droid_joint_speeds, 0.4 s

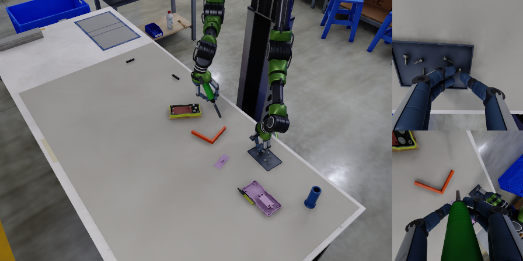R joints -45 30 67 -15 -86 -96, 483 226 1007, -22 37 -90, -76 52 40, 21, tips 0 -19 145, 12 18 146, -12 20 147. L joints 48 14 51 23 -98 33, 359 469 783, 0 0 -100, -9 -100 0, 8, tips 0 13 145, 12 -12 147, -12 -12 147. Torso joints 796. Base. Camera 1236 1101 1995, -42 -55 -73, -80 61 0

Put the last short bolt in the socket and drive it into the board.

[0.00, 0.00, 0.00, 0.00, 0.00, 0.00, 0.95, 0.000, 0.000, 0.000, 0.000, 0.000, 0.000, 0.000, 0.000, 0.000, 0.00, 0.02, -0.05, 0.00, 0.03, -0.01, 0.93, 0.000, 0.000, 0.000, 0.000, 0.000, 0.000, 0.000, 0.000, 0.000, 0.000, 0.000, 0.000, 0.000]
